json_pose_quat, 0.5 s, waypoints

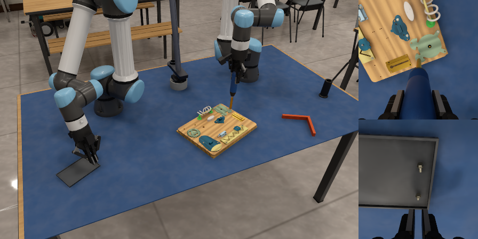R 432 -564 50, 27 14 -95, -49 87 -1, 8. L 349 135 220, 0 0 -100, -100 4 0, 32. Camera 1337 -579 925, -71 31 -63, 40 92 1
{"right": {"position": [0.432, -0.564, 0.050], "rotation": [0.152, -0.248, 0.956, 0.036], "gripper": 0.008}, "left": {"position": [0.349, 0.135, 0.220], "rotation": [0.001, 0.692, -0.721, 0.000], "gripper": 0.032}}

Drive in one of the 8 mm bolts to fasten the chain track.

{"right": {"gripper": 0.009}, "left": {"position": [0.348, 0.135, 0.211], "rotation": [0.001, 0.692, -0.722, 0.000], "gripper": 0.000}}
